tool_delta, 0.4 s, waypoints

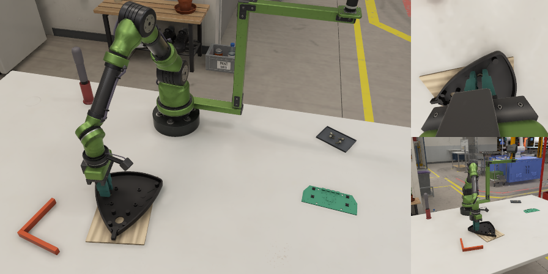R -292 846 711, 0 100 0, 10 0 100, 15. Camera 878, 0 67 74, 100 0 0

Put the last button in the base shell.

R500499504500500500485
